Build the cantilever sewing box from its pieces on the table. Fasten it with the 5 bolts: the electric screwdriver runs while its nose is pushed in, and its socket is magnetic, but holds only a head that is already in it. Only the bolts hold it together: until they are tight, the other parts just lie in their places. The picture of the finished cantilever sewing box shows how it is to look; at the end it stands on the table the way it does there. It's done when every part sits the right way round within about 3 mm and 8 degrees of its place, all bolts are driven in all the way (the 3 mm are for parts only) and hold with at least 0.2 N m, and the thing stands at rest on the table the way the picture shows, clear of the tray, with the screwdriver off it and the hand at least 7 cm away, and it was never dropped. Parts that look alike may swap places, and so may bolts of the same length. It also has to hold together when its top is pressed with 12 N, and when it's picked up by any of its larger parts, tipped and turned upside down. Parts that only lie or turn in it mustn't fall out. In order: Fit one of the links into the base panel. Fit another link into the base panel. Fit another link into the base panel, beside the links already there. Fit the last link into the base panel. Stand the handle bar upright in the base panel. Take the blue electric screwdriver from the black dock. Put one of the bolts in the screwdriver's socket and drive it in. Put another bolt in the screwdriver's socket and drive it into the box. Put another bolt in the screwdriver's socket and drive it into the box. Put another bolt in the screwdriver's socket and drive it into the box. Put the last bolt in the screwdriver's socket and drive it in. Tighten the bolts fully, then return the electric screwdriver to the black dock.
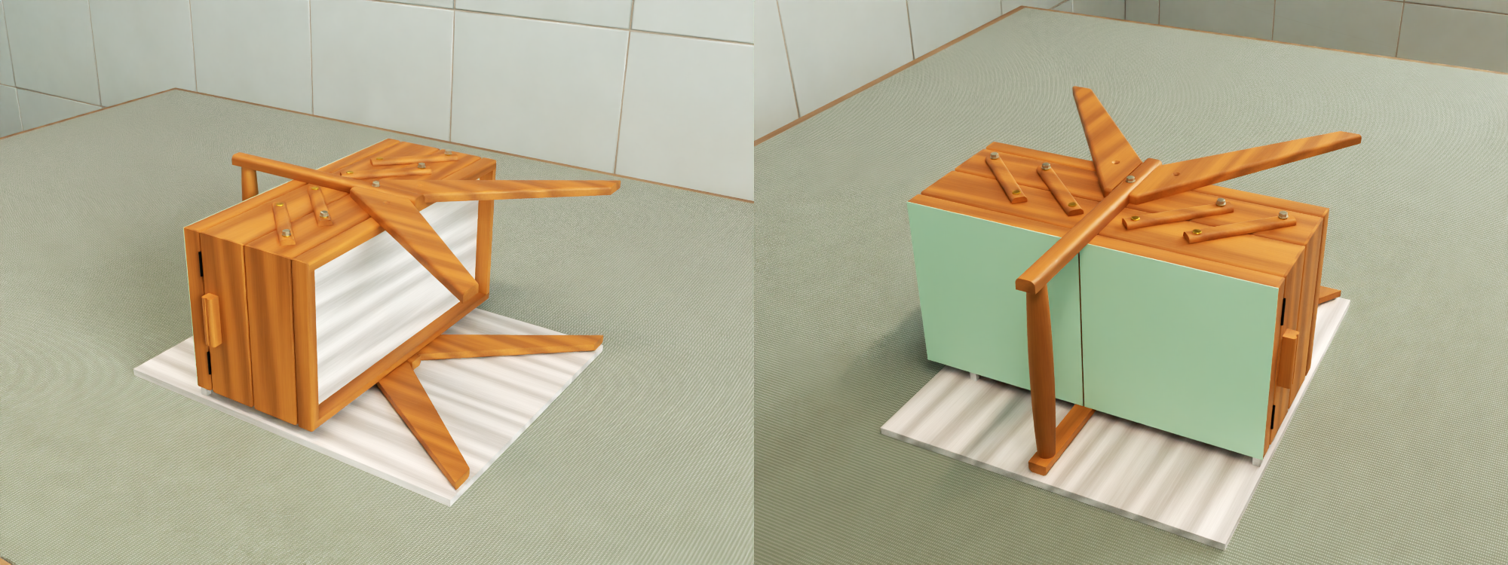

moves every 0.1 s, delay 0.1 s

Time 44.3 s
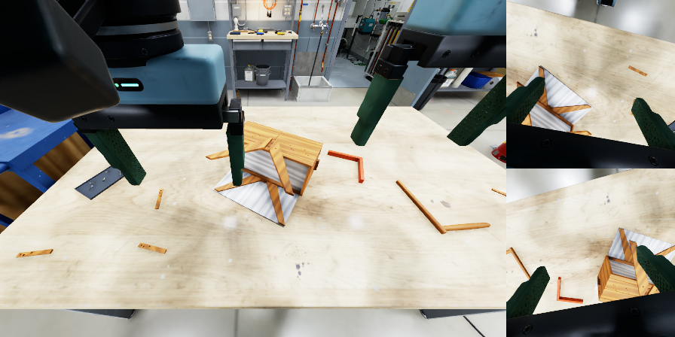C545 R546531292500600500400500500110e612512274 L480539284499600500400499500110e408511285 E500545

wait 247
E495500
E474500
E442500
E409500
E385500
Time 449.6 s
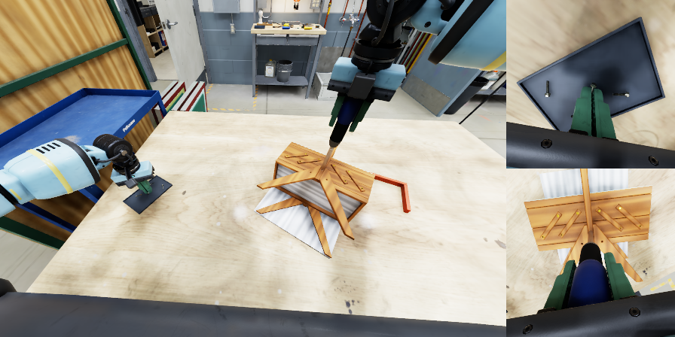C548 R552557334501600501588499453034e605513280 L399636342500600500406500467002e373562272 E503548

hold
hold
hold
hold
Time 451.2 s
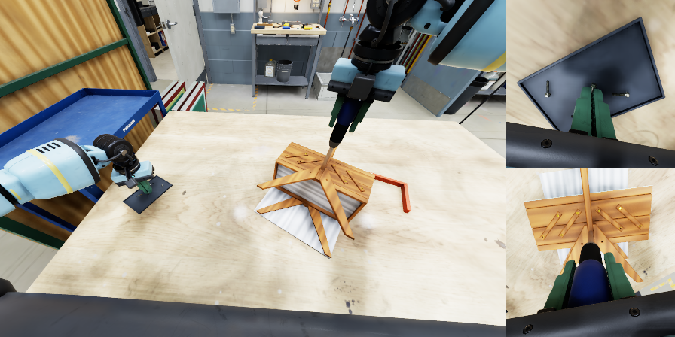C548 R552558334501600501588499453034e605513280 L399636342500600500406500467002e373562271 E503548

hold
hold
hold
hold
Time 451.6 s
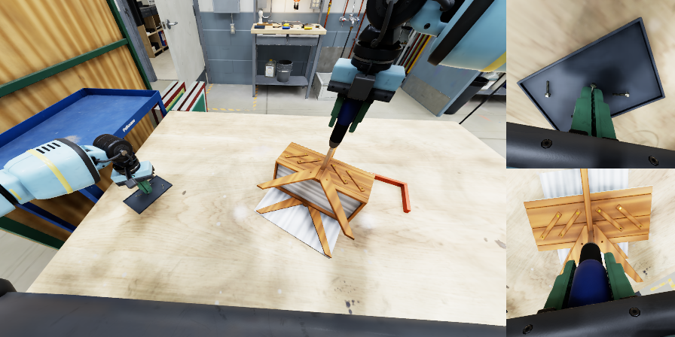C548 R552558334501600501588499453034e605513280 L399636342500600500406500467002e373562271 E503548

hold
hold
hold
hold
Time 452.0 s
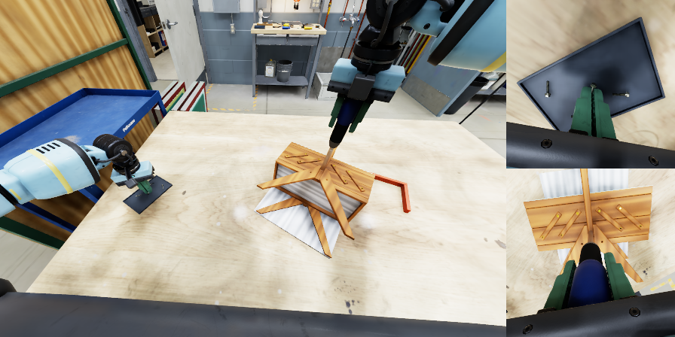C548 R552558334501600501588499453034e605513280 L399636342500600500406500467002e373562271 E503548

hold
hold
R500504500
R500506501
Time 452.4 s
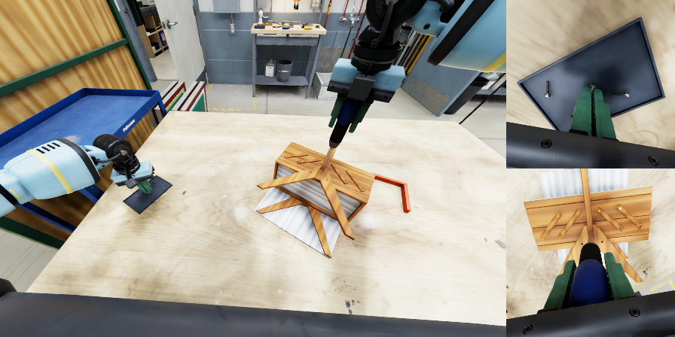C548 R552558334501600500588499453034e605513280 L399636342500600500406500467002e373562271 E503548

hold
R500505500
hold
hold
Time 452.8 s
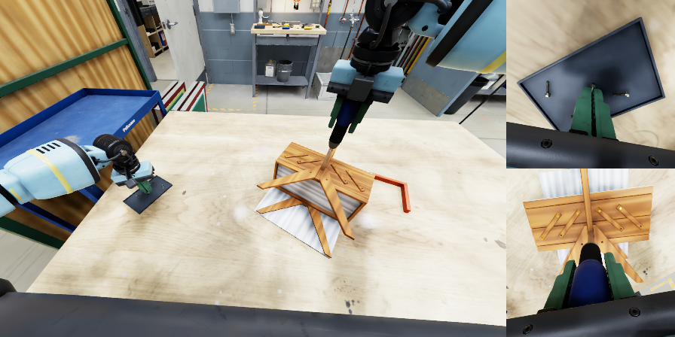C548 R552559334501600500588499453034e605514280 L399636342500600500406500467002e373562271 E503548

hold
hold
hold
hold
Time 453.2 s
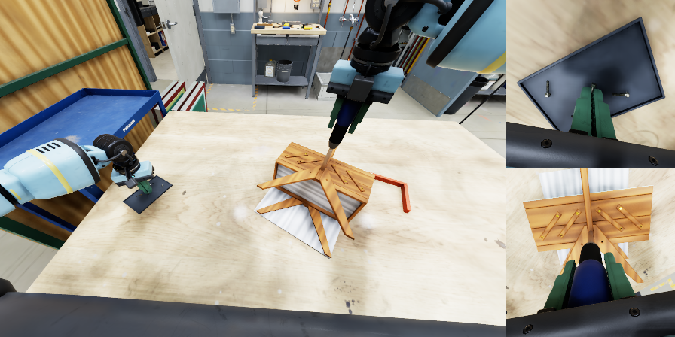C548 R552559334501600500588499453034e605514280 L399636342500600500406500467002e373562271 E503548

R500505500
hold
hold
hold
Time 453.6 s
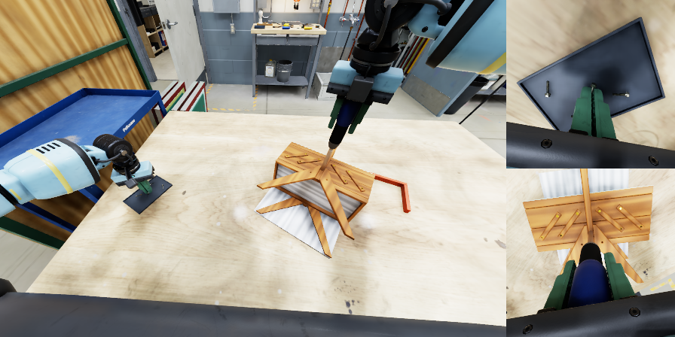C548 R552559334501600500588499453034e605514280 L399636342500600500406500467002e373562271 E503548

hold
hold
hold
R500505500
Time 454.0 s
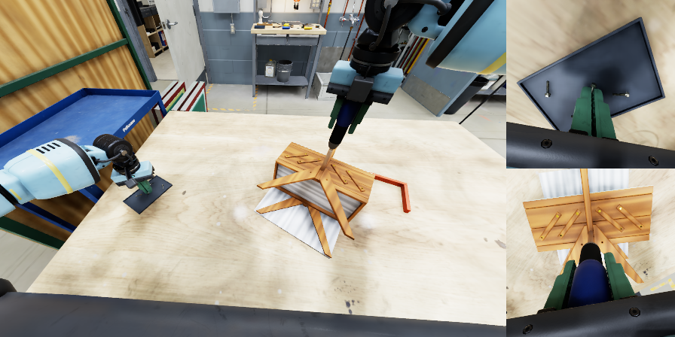C548 R552559334501600500588499453034e605514280 L399636342500600500406500467002e373562271 E503548

hold
hold
R500505500
hold
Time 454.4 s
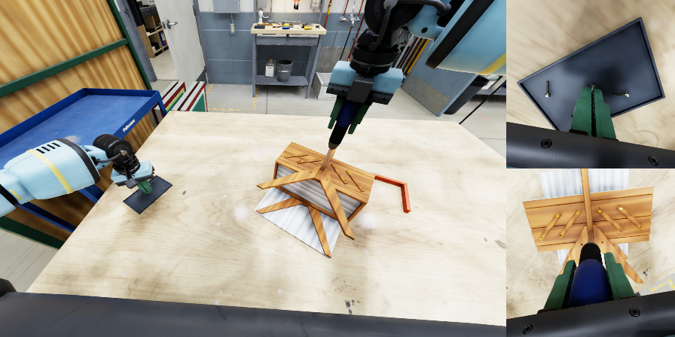C548 R552559334501600500589499453034e605514280 L399636342500600500406500467002e373562271 E503548

R500506500
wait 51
R500503499 L500498500
R499494499 L500489500
R497484498499500501500 L501477500500499499500
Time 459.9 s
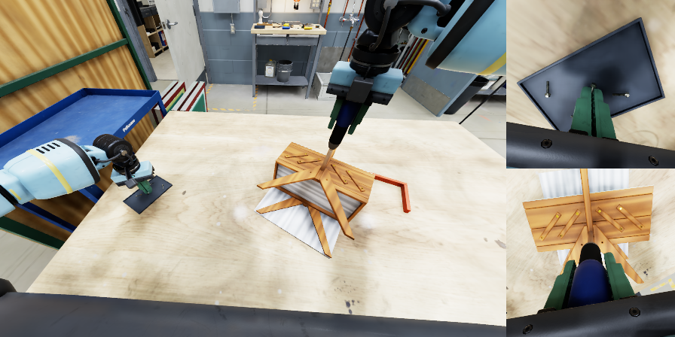C548 R552558334501600501588499453034e605513279 L399635342500600500406500467002e373561271 E503548

R490474495500500505500 L506467498500497498500
R481469490501500509500 L514464495499494496500
R471480484501500514500 L525467491498489492500
R462492482501500519500 L534473489498485489500
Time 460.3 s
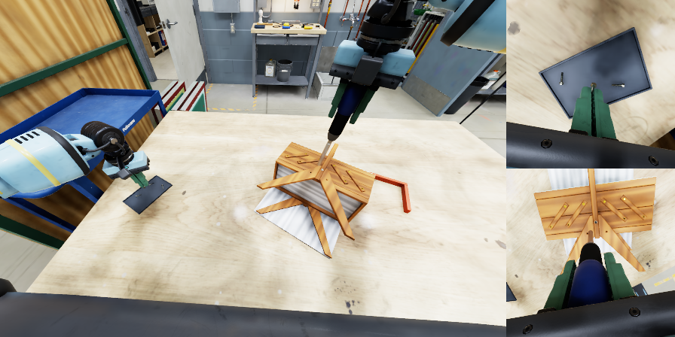C548 R548550332494600501588506453034e604511278 L402623341503600500407503463002e371557270 E503548

R460499482501500521500 L538479488497484488500
R461502482501500521500e514513496 L540483488496484488500
R464504482501500520500 L541487488495484488500
R467506484500500518500 L542490488495484488500
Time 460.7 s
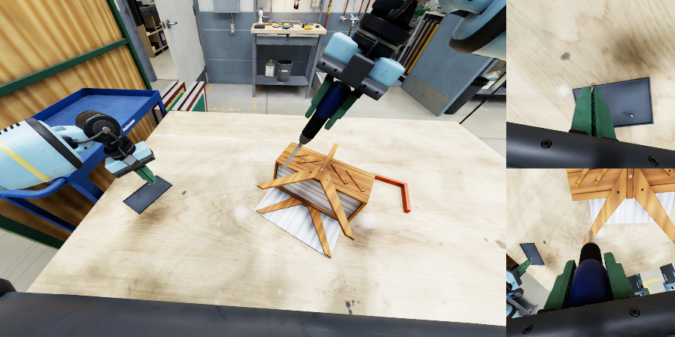C548 R531548324465594503583532454034e609515277 L418613336520598498420515442002e370556269 E503548

R472507487500500515500 L542493488494484488500
R477506489500500511500 L543493489493484488500e503502503
R483504492500500506500 L543492489493484488500
R489503495500500503500 L542491488492485489500
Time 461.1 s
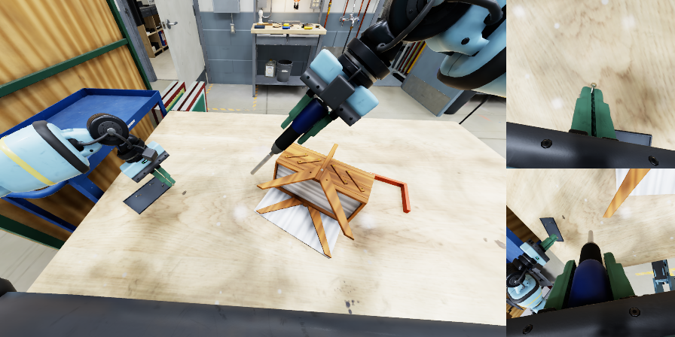C548 R518552318446584503574549454034e612521277 L437609331537593497441521422002e371558269 E503548

R494502497 L541492487491486489500
L541491488491486488500
L543491490490486488500
L544490491490486489500
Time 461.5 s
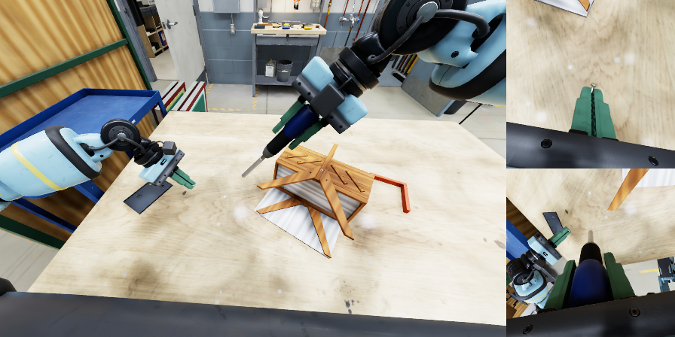C548 R515553316444582503572551454034e612522278 L455605325554584496463518409002e373560271 E503548

L542489492489487489500e509505510
L540487493489488489500
L538483493490490490500
L535481493492492492500
